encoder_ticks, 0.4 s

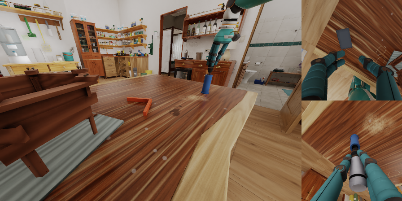R joints -37 99 51 68 -81 78 99, 352 -740 192, 15 -14 -98, 55 84 -4, 16, tips 0 -8 154, 12 22 157, -12 30 158. L joints 55 106 -18 88 105 -105 133, 419 524 291, 0 0 -100, 55 -83 0, 33, tips 0 26 146, 12 -24 147, -12 -24 146. Torso joints 423. Base. Head -44 25. Camera 168 -64 229, 65 -63 -42, -69 -72 0
1628,3170,2628,2817,1127,2933,3176,16,0,-8,154,12,22,157,-12,30,158,2677,3248,1839,3054,3241,858,3565,33,0,26,146,12,-24,147,-12,-24,146,423,0,0,2048,1548,2331

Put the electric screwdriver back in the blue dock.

1627,3169,2610,2822,1134,2915,3176,1,4,59,104,8,-28,137,-16,-27,138,2676,3250,1839,3053,3242,859,3564,33,0,26,146,12,-24,147,-12,-24,146,423,0,0,2048,1549,2331
